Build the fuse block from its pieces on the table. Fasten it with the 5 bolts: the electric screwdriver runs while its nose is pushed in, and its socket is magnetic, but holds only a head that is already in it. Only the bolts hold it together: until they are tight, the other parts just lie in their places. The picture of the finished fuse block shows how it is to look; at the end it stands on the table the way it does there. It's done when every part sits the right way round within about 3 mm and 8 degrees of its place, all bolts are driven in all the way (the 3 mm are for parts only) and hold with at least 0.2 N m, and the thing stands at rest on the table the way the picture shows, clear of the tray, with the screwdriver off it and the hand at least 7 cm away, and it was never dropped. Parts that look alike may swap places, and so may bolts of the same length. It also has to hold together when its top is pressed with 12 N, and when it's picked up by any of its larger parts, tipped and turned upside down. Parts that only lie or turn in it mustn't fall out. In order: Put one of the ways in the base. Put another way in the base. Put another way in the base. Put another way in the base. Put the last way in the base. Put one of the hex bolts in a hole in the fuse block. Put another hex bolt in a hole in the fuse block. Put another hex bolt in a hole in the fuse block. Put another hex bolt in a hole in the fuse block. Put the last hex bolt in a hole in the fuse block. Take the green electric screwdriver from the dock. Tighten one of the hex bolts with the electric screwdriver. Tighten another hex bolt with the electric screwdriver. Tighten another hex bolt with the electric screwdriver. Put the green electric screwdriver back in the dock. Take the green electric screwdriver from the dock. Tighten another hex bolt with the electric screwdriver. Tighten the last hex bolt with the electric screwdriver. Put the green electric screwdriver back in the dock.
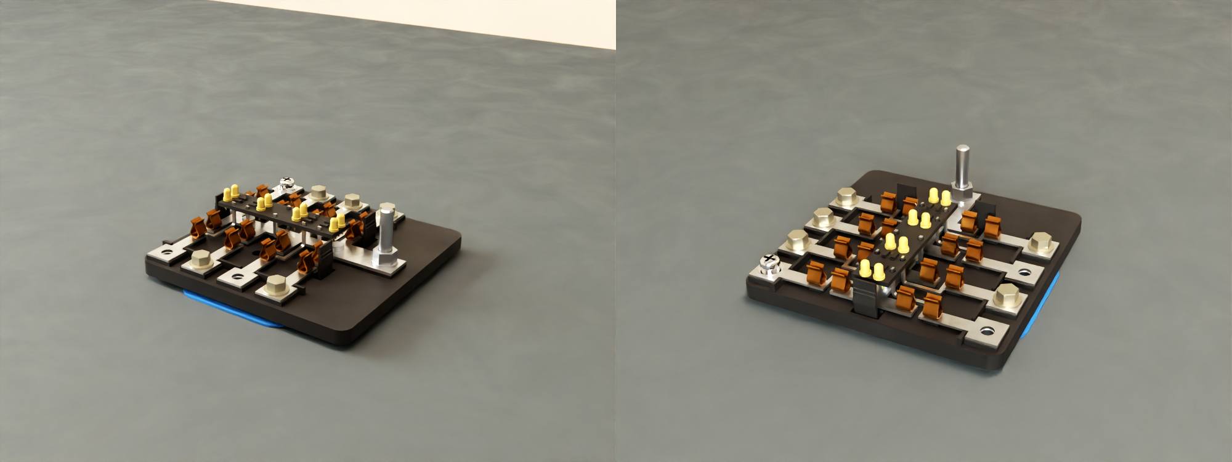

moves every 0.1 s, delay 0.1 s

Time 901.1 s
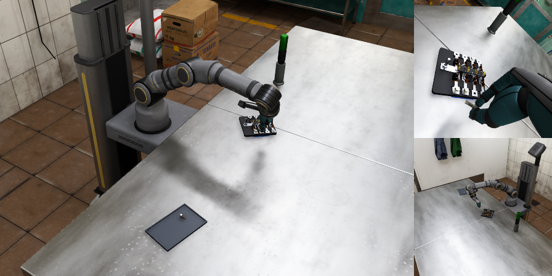C538 R549720549488599501545504589000t513531605i513549605m506537560e487681573

hold
R500499500501502501500
R500498500502505504500
R501497500505510507500
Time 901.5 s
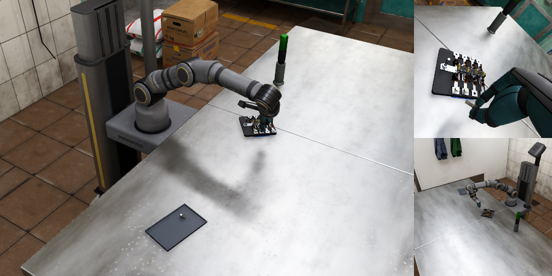C538 R549720549488599502546504589000t513531605i513550605m506537560e487681573

R502498500506515510500
R502499500508518511500
R502500500508519512500
R502501500509519512500
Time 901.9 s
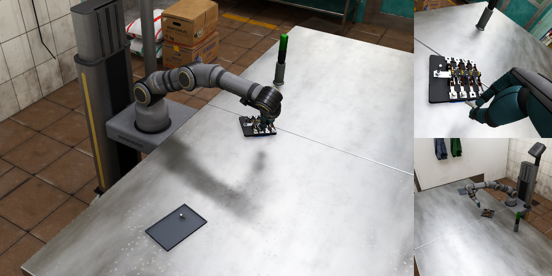C538 R549720549478597511559504580000t513531605i513550605m506537560e488684572

R502501500509519513500
R502501500509520513500
R502500500509520513500
R502500500509520512500
